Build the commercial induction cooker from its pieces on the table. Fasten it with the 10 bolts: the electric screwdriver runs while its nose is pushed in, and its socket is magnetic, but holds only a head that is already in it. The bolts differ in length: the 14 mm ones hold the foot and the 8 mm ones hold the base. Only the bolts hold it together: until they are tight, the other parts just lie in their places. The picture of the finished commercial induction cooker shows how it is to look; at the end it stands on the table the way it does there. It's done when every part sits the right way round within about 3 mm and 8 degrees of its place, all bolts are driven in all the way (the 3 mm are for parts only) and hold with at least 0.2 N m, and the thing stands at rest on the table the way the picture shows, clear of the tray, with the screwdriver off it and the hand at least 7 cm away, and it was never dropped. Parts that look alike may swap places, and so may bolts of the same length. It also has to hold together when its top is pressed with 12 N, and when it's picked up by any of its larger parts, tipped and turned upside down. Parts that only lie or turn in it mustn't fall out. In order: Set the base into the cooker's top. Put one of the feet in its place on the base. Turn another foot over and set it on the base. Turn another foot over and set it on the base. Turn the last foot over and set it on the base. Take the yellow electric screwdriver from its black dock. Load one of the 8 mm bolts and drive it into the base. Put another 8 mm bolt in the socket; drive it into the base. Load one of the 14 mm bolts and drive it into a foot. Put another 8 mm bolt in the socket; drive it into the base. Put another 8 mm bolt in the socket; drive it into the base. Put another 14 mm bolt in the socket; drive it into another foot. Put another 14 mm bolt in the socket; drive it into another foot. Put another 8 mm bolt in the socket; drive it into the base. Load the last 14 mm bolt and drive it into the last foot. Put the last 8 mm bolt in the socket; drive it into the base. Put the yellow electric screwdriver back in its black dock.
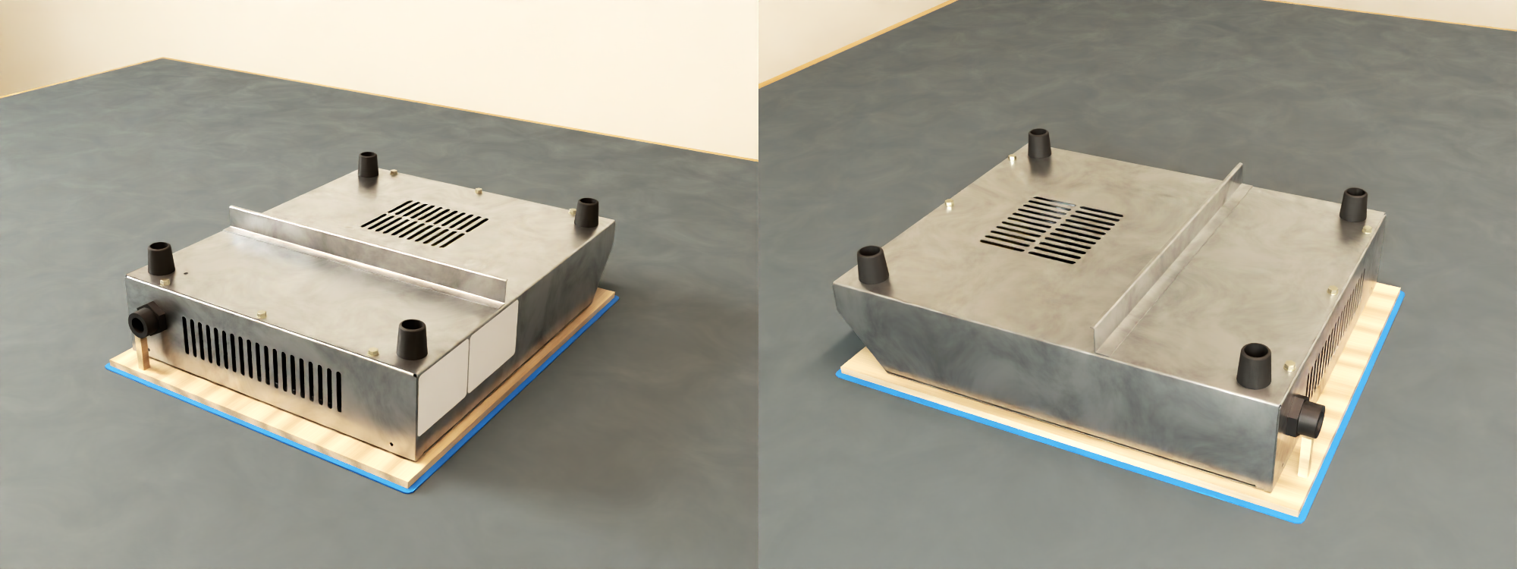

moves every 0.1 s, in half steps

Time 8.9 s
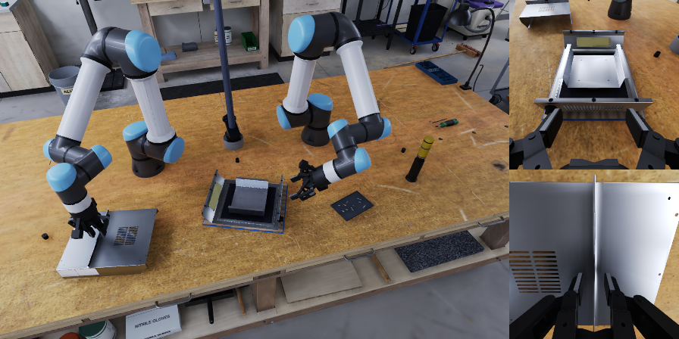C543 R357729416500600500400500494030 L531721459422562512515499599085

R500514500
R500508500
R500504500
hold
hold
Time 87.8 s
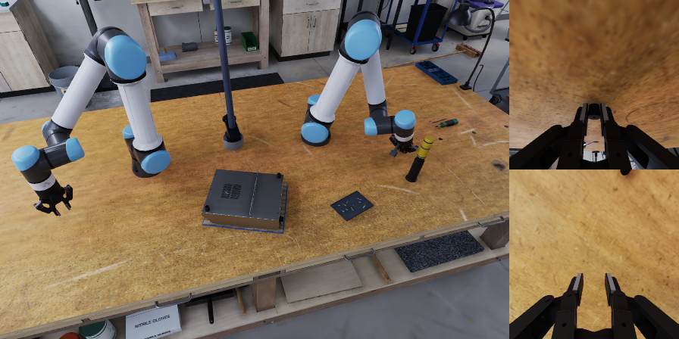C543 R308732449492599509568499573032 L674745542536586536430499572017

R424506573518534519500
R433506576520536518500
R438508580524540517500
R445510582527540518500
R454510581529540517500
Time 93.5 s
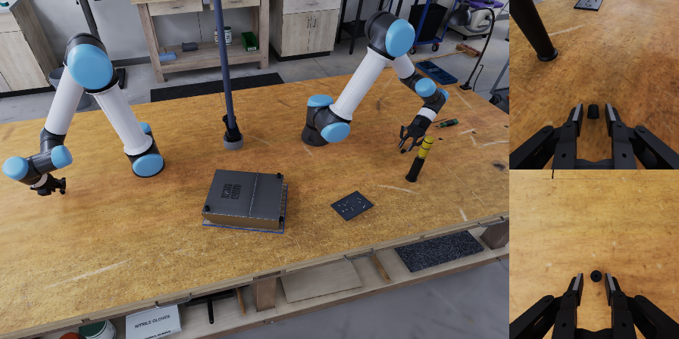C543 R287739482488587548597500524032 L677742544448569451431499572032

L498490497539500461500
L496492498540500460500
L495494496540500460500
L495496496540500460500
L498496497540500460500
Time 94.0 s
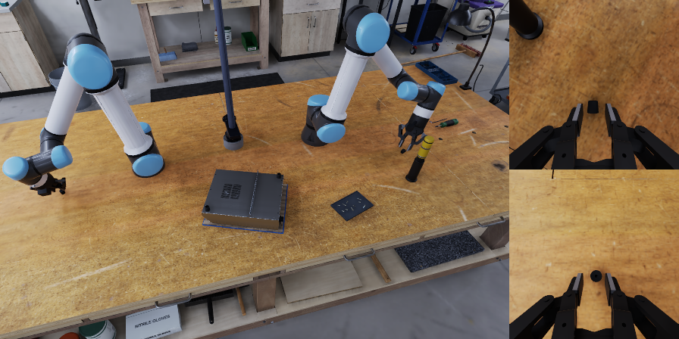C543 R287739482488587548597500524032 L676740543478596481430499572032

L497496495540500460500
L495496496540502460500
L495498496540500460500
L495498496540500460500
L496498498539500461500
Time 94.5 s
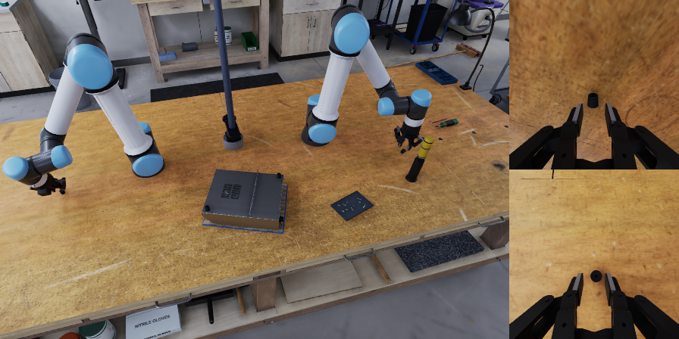C543 R287739482488587548597500524032 L675739542515597516430499572032

L498500497535500463500
L498500497528500473500
L499500498517500483500
L500502500509500491500
hold
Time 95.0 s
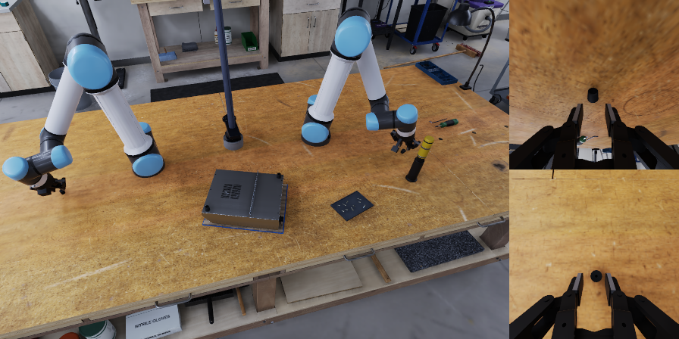C543 R287739482488587548597500524032 L674739542536587535430499572032

L500500500
hold
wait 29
L499502498
L498504497
L497510495
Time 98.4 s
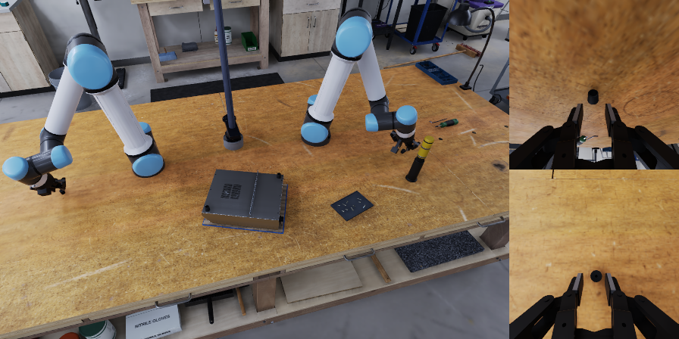C543 R287739482488587548597500524032 L674739541536586536430499572032

L498520494
L499524496
L499520498
L500514500
L500508500
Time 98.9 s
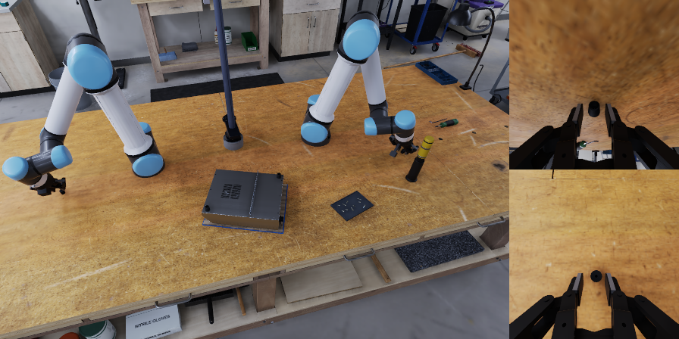C543 R287739482488587548597500524032 L674744541536586536430499572032

L500506500
hold
hold
L500498500500500500480
hold
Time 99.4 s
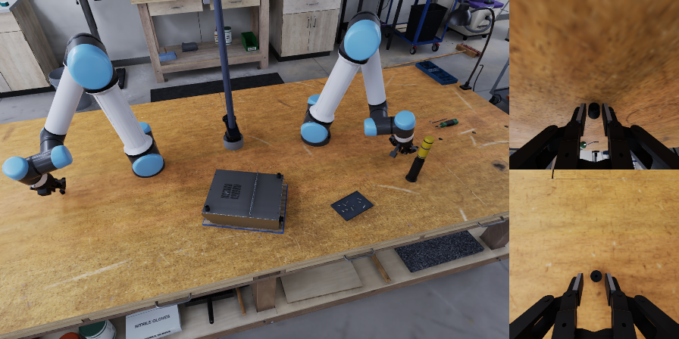C543 R287739482488587548597500524032 L674745541536586536430499572015

hold
hold
hold
L500502500500500500496
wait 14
L500500500
L500494500
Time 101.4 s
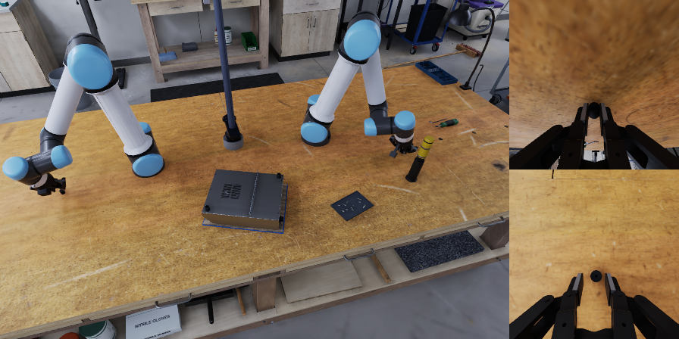C543 R287739482488587548597500524032 L674745541536586536430499572016

L499484498
L498470497498502501500
L493450490497504502500
L487430485496504505500
L482416481496506505500
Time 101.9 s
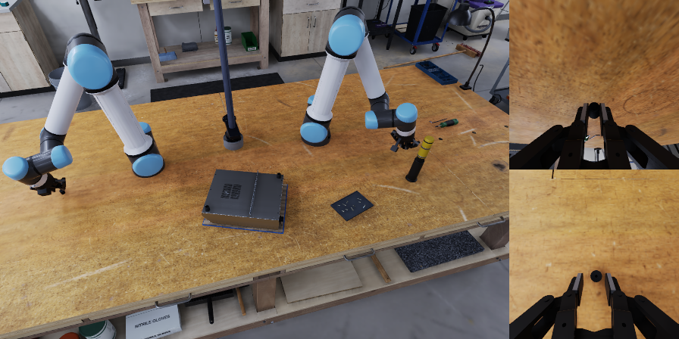C543 R287739482488587548597500524032 L672734539535587533432499573016

L477408477495506506500
L474406474494508509500
L473404472492508510500
L472406466491508511500
L469412459492512513500
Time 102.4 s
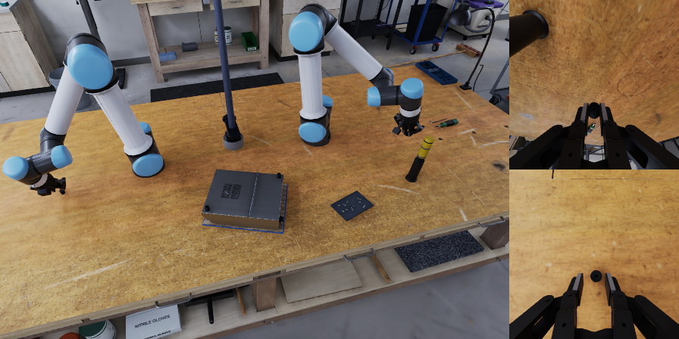C543 R287739482488587548597500524032 L665709531532591525438500578016

L463426448491514516500
L457440435488516518500
L450454428488518521500
L442462421487520524500
L437472420487520524500
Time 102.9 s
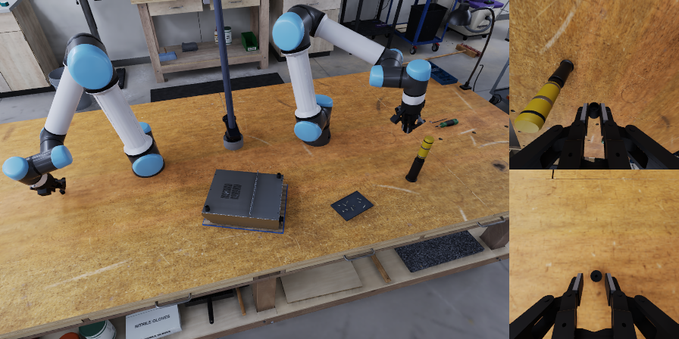C543 R287739482488587548597500524032 L652693514520597513452498587016

L432478420489520522500
L427482424489520522500
L424486429489520522500
L420490434490520524500
L415492437493520525500
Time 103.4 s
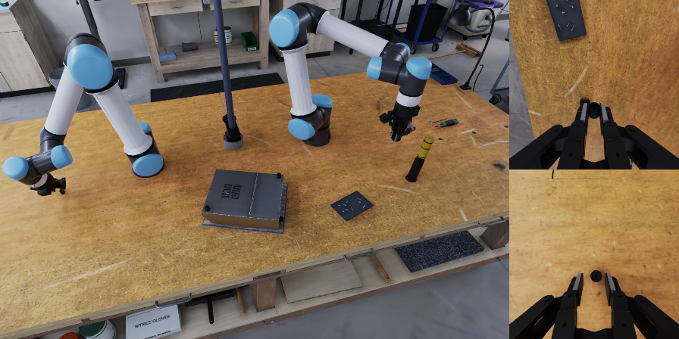C543 R287739482488587548597500524032 L632688494501600502469499595016

L411494445493518525500
L406496449493518525500
L405498454493520525500
L401500459496522525500
L399504463497522527500
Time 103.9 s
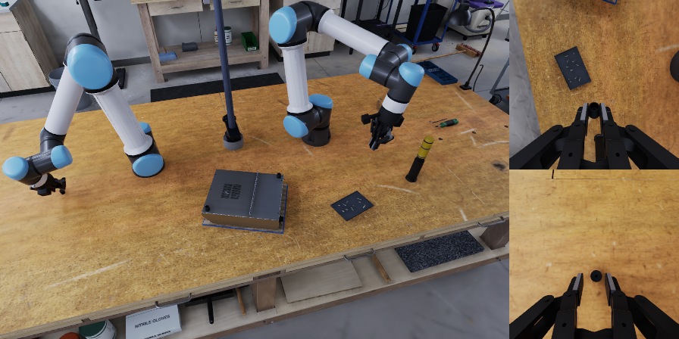C543 R287739482488587548597500524032 L606687481481598499488499599016

L397506467498520528500
L395508471499522530500
L398508473499522530500
L402512471499522530500
L402512464502524530500
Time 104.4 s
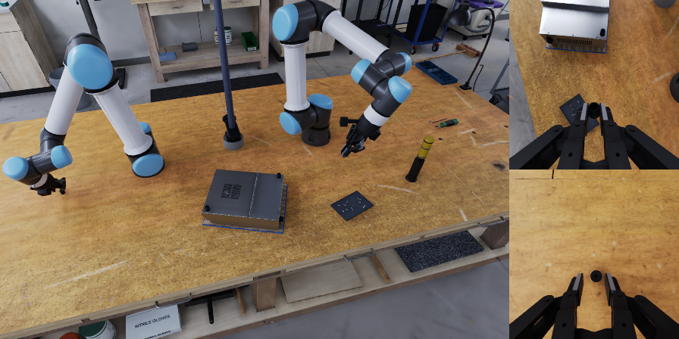C543 R287739482488587548597500524032 L578689474457590505509499600016

L406514456503524529500
L407516450505524531500
L411518445506522530500
L411520443507522527500
L413522441507522527500
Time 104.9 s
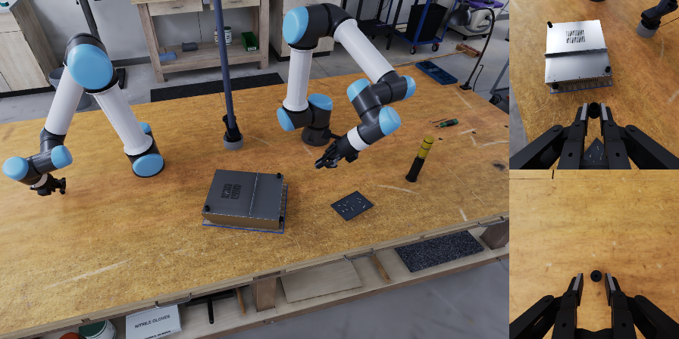C543 R287739482488587548597500524032 L553692461440577521531498595016

L416524442508520529500
L416528442509520528500
L417534444510520525500
L419542447512520524500
L426552449510518522500
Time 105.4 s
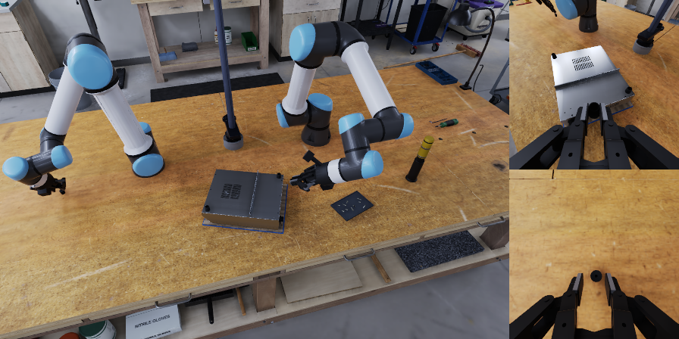C543 R287739482488587548597500524032 L530700447430559540549499587016

L434564454511516519500
L443572460510514518500
L449576465510512515500
L459568473507510510500
L472554481505506507500
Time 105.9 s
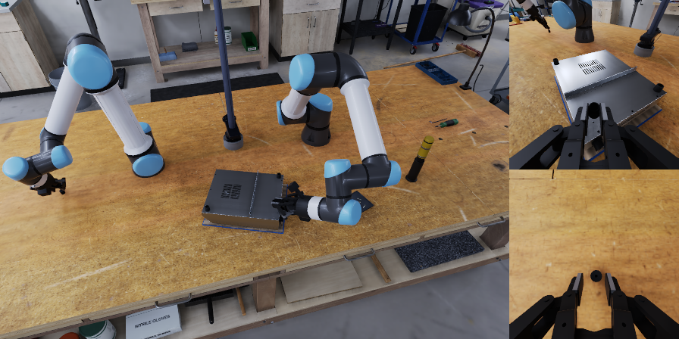C543 R287739482488587548597500524032 L515718437430545555561499579016

L485534489502502503500
L495516496
L499506498498500501500
hold
hold
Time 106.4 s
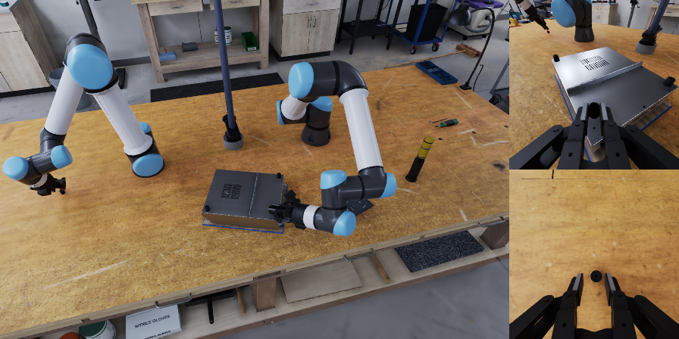C543 R287739482488587548597500524032 L513722435429543556562500578016

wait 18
L502502499
L505508497
L510514493
L511516492
L510516493
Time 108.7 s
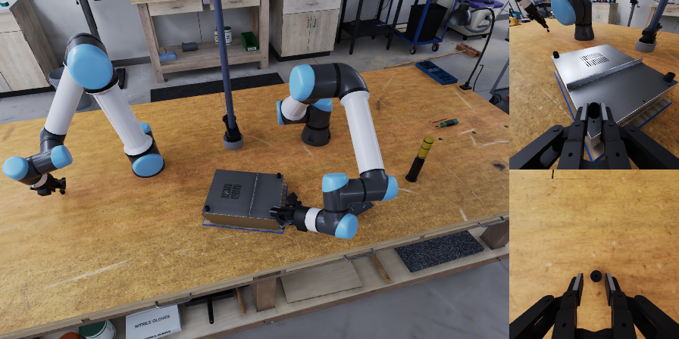C543 R287739482488587548597500524032 L515725434429543556562500578016

L507514495
L503512498
L502510499
L502510499
L500508500
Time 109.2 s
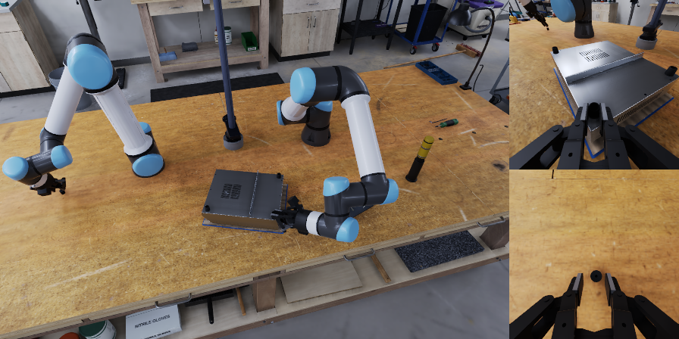C543 R287739482488587548597500524032 L516728433429543556562500578016

L500504500
hold
L500504500499500498516
hold
L500502500500500500500
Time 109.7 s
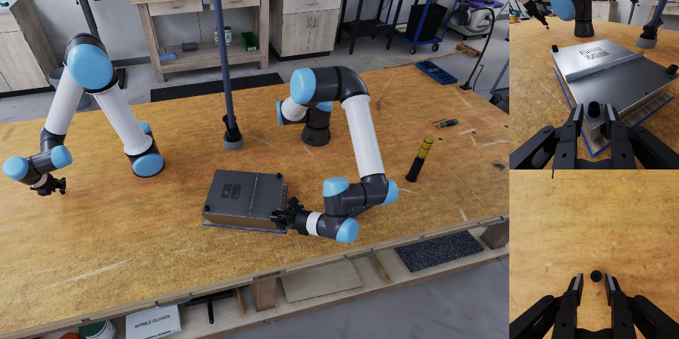C543 R287739482488587548597500524032 L516729433430544556562499578032

L500500500
hold
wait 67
R501504502
R504508502 L500496500
R504516502 L502488499
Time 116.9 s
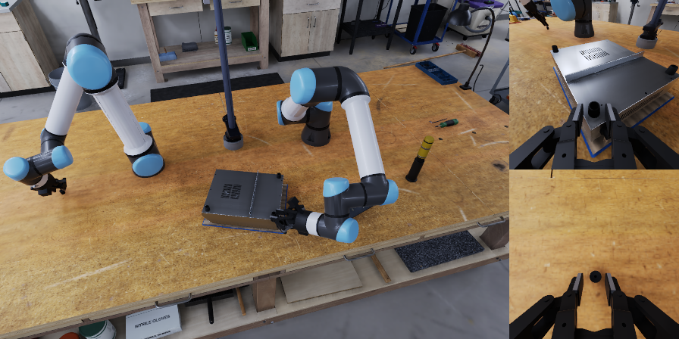C543 R287740482488587548597500524032 L516728433429543556562499578032

R503522500 L505480497
R503522500 L512470496
R500516500 L518458497
R500512500 L531446503
L544440511501500502500
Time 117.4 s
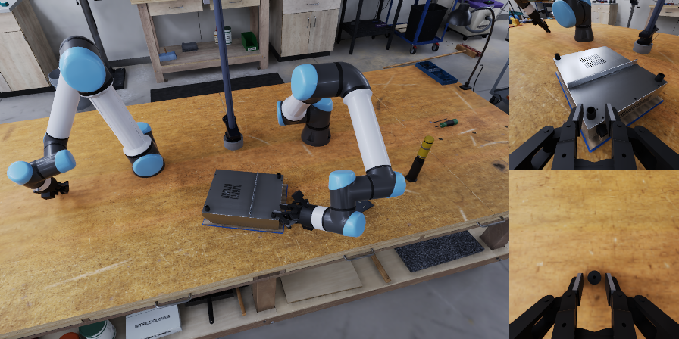C543 R288745482488587548597500524032 L520719433429544556562500579032

R500502500 L559436518
R500500500500500500480 L568436524501498502500
L575444528
L581452532504500502500
L585460531504500502500
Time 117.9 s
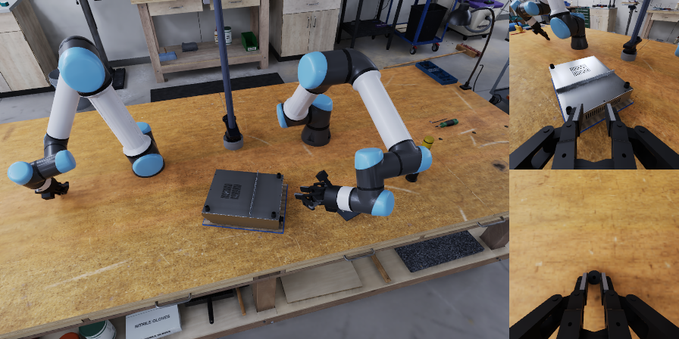C543 R288745482488587548597500524017 L539703439428542555560500580032

L588466531
R500500500 L593468532501500502500
L592470534502500503500
L594472534
L594474534503500500500
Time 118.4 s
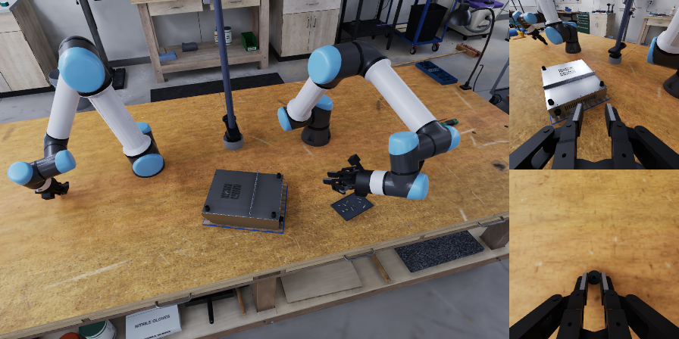C543 R288745482488587548597500524017 L564694448426540554559500581032

L594474534503498500500
L594476534502498503530
L594478534
L594480534503500500500
L596480536503500500500
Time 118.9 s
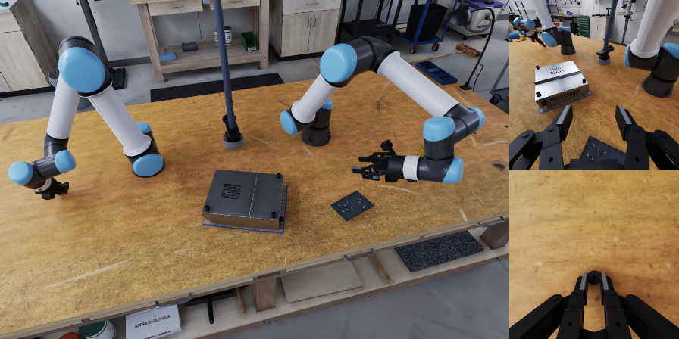C543 R288745482488587548597500524017 L590687457424538553557500582062

L596482536502500503500
L596482536
L594486534504500502500
L594486534
L597490535502500503500
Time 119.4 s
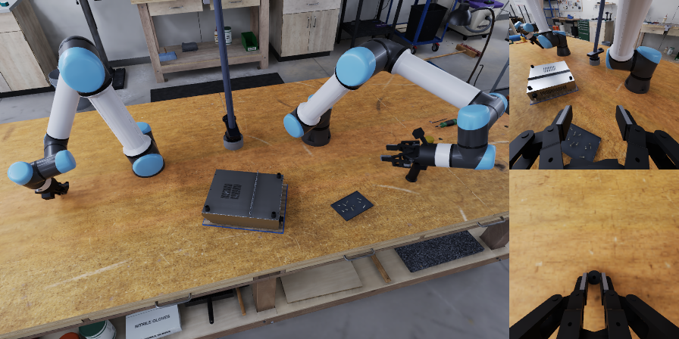C543 R288745482488587548597500524017 L616682466423536552556500583062

L596492536
L594498534502500503500
L594496534503498500500
L597500535504498502500
L596504536
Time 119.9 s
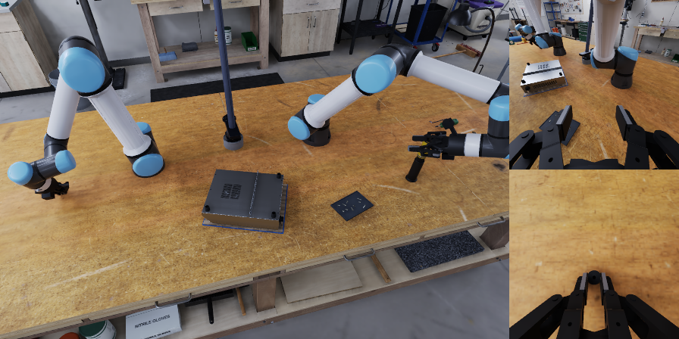C543 R288745482488587548597500524017 L643680476421534551554500584062

L593510535502500503500
L592516534
L591530532502500503500
L577544527502498503500
L568562524
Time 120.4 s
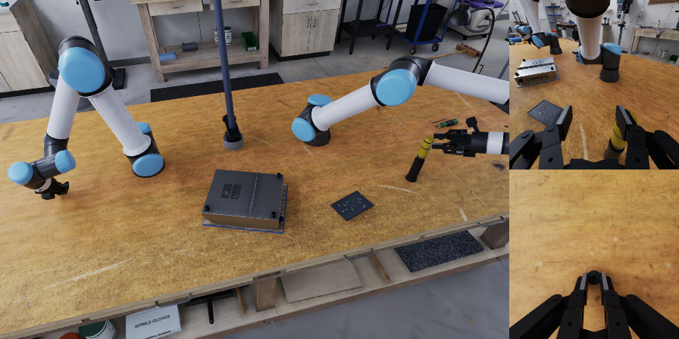C543 R288745482488587549597500524017 L667686485419532550553500585062

L558574520501500502500
L551580521501500502500
L535570519501500502500
L520556518
L503540515
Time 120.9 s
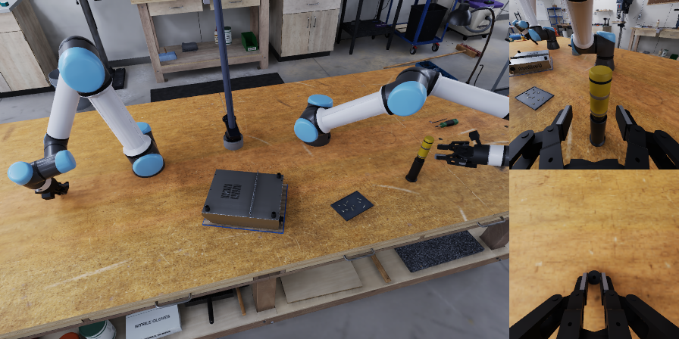C543 R288745482488587548597500524017 L679705490419530550552500585062

L492522510
L492510506
L495504503
hold
hold
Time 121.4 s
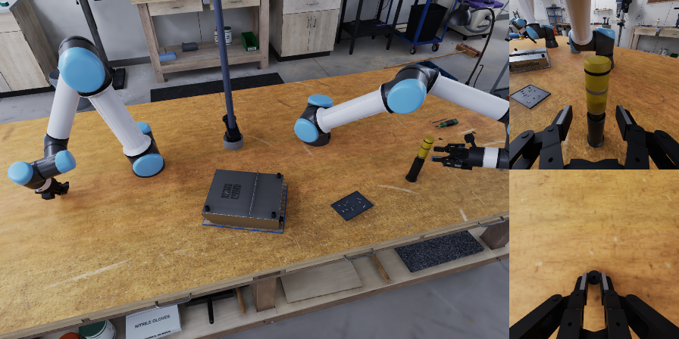C543 R288745482488587548597500524017 L678708492419530550552500585062

L500500500
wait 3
R500498500
R500494500497500500500
R500490500489500498500
R500488503477500494500
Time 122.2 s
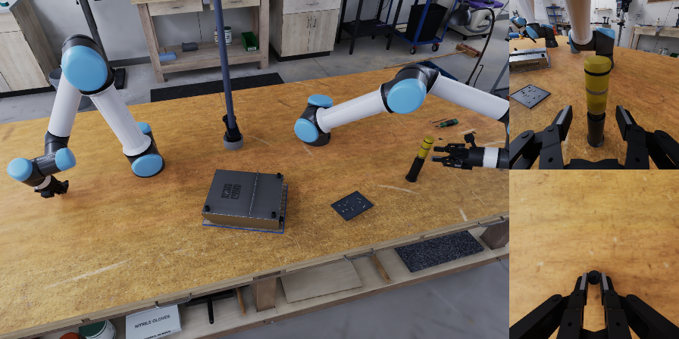C543 R288744482489590543597500524017 L677708492419530550552500585062

R500488503460502489500
R498490504449500487500
R498490504446500486500
R499492506444500486500
R499496506443500484500
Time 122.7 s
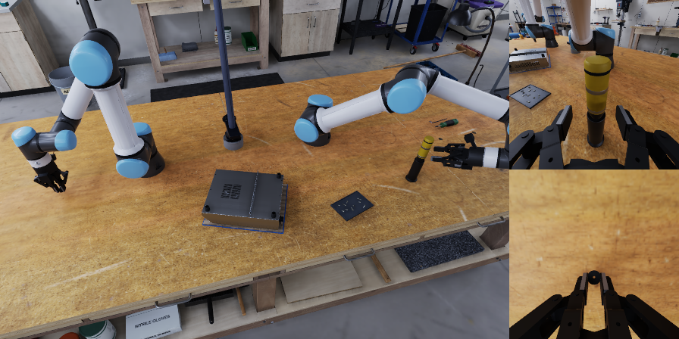C543 R288741483501600497597500524017 L678708492419530550552500585062

R499498506444500486500
R497498507445500485500
R497500507445500485500
R499504506444500486500
R499506506443500484500
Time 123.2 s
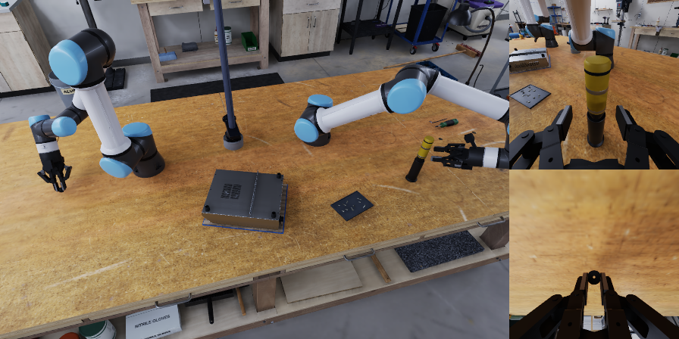C543 R287741485513584448597501524017 L678708492419530550552500585062

R499506506443500484500
R499508506448500485500
R498510504458502488500
R500510503472500491500
R498512501
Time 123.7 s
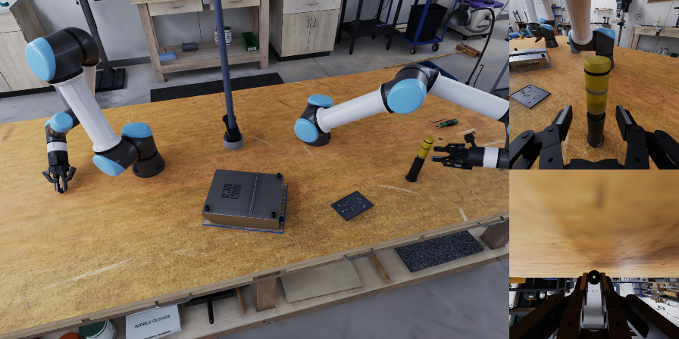C543 R287744486520557420597500524017 L678708492419530550552500585062

R500510500496500498500 L500500500
R502506499
R500504500500500500515
R500502500 L500500500
hold
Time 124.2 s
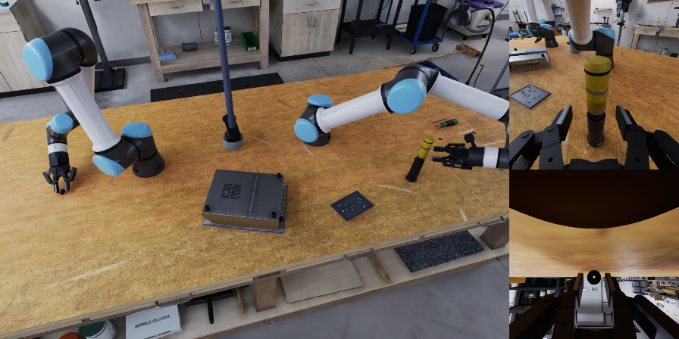C543 R287745486520556420597500524032 L677708492419530550552500585062

hold
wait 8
R500498500
R500496500
R500492500506500501500
R500488500512500504500
